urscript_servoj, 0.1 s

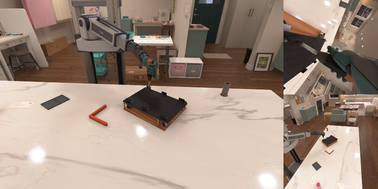R joints -54 75 79 -84 -26 9, 569 509 195, 94 -19 -29, 18 98 -7, 0, tips 65 96 78, 21 41 87, 4 33 79, -11 32 74, -28 39 72. Torso joints 685. Base. Camera 1411 545 573, -85 -8 -52, -9 100 -1
servoj([-0.9397, 1.3035, 0.079, -1.4722, -0.4556, 0.1526])
rq_move(255)
set_thumb([0.065, 0.096, 0.078])
set_index([0.021, 0.041, 0.087])
set_middle([0.004, 0.033, 0.079])
set_ring([-0.011, 0.032, 0.074])
set_little([-0.028, 0.039, 0.072])
set_torso([0.685])
set_base([0.000, 0.000, 0.0000])

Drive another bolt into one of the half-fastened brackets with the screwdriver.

servoj([-0.9404, 1.3003, 0.079, -1.4836, -0.4565, 0.1602])
set_thumb([0.064, 0.095, 0.080])
set_index([0.021, 0.039, 0.081])
set_middle([0.005, 0.033, 0.072])
set_ring([-0.011, 0.032, 0.069])
set_little([-0.028, 0.038, 0.069])
